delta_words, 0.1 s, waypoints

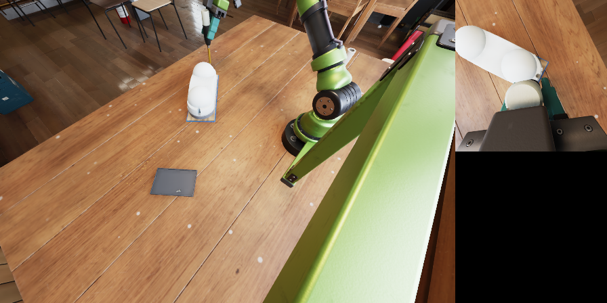R -83 327 740, -39 88 -26, -57 -1 82, 34. Camera 527, 0 88 47, 100 0 0

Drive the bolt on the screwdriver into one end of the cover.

R left 14 down 5 away 4 tipaway 0 close 10
